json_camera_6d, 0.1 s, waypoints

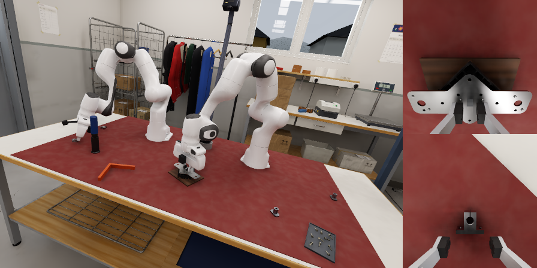R -767 15 1231, -41 89 20, -41 -37 83, 55. L -75 176 1020, -13 93 35, 72 33 -61, 18. Camera 576, 13 -93 -35
{"right": {"position": [-0.767, 0.015, 1.231], "rotation": [-0.817, -0.261, -0.515, -0.408, -0.370, 0.835], "gripper": 0.055}, "left": {"position": [-0.075, 0.176, 1.020], "rotation": [0.681, -0.172, 0.712, 0.721, 0.334, -0.608], "gripper": 0.018}}

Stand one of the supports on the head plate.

{"right": {"position": [-0.772, 0.028, 1.233], "rotation": [-0.819, -0.255, -0.514, -0.404, -0.380, 0.832], "gripper": 0.055}, "left": {"position": [-0.071, 0.153, 1.011], "rotation": [0.674, -0.175, 0.718, 0.728, 0.323, -0.604], "gripper": 0.018}}
